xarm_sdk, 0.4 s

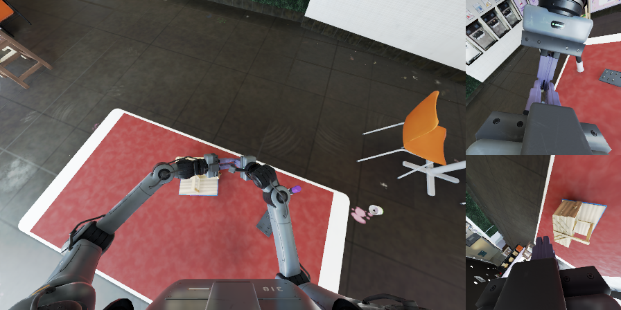R 451 -21 363, 53 42 -74, -81 0 -58, 2. L 442 7 375, 26 -89 -37, -82 0 -57, 14. Base. Head 0 69. Camera 216 0 1050, 36 0 -93, 0 -100 0
right.set_servo_cartesian([451.5, -21.5, 362.6, -141.9, 20.0, -75.0])
right.set_gripper_position(17)
left.set_servo_cartesian([442.3, 6.9, 374.8, -123.1, -46.9, -138.1])
left.set_gripper_position(127)
base.move(0.0, 0.0, 0.0)
head.move(-0.1, 68.7)

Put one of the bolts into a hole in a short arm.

left.set_servo_cartesian([442.3, 2.9, 374.8, -123.1, -46.9, -138.1])
left.set_gripper_position(218)
base.move(0.1, 0.0, 0.0)
head.move(0.0, 68.7)
